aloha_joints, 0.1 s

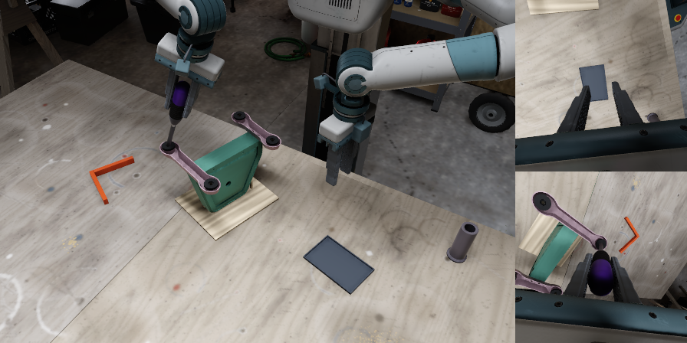R joints 101 18 -101 91 -86 101 -122, 623 -116 342, 1 -34 -94, 23 -91 34, 33. L joints 101 48 -111 118 -90 75 -34, 532 248 247, 0 0 -100, -98 22 0, 40. Torso joints 794. Base. Camera 1258 484 976, -61 -37 -70, -53 85 0
[1.757, 0.835, -1.938, 2.053, -1.569, 1.311, -0.600, 0.31, 1.769, 0.307, -1.759, 1.592, -1.500, 1.770, -2.124, 0.26, 0.794, 0.000, 0.000, 0.000]

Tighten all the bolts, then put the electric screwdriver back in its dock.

[1.759, 0.834, -1.937, 2.054, -1.566, 1.313, -0.598, 0.31, 1.781, 0.261, -1.796, 1.570, -1.494, 1.783, -2.109, 0.18, 0.793, 0.000, 0.000, 0.000]
